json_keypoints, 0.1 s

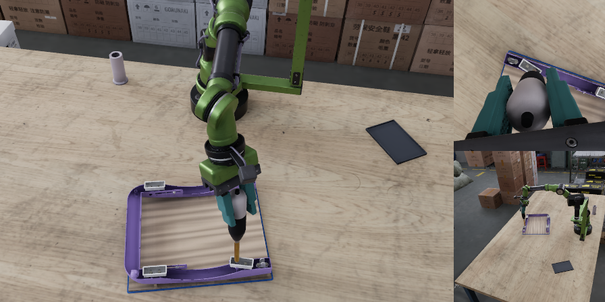R 554 149 227, 22 23 -95, 72 -70 0, 37. Camera 1114 230 961, -69 -13 -71, -18 98 0
{"arm": {"points": [528.3, 122.3, 340.9, 534.0, 169.3, 227.0, 574.8, 129.4, 226.9]}}

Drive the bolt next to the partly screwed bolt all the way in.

{"arm": {"points": [528.1, 123.2, 338.8, 546.8, 157.5, 224.8, 561.4, 143.2, 224.7]}}
